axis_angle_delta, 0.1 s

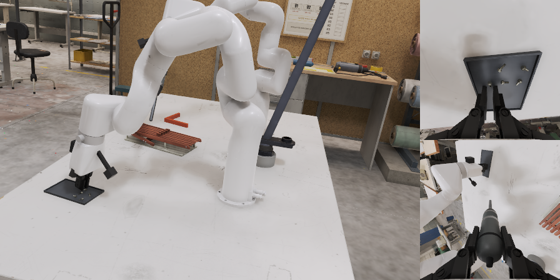R 397 128 354, -6 65 -76, 7 -76 -65, 35. L 521 467 34, 22 -6 -97, 27 96 0, 10. Camera -16 1429 593, 15 -93 -35, -97 -20 10

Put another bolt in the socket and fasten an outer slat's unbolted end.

right position: 0.0 0.0 0.1; rotation: 1.00 0.05 0.01 0.3; gripper: 2.0
left position: 0.0 0.0 -0.3; rotation: 0.40 -0.76 -0.52 0.1
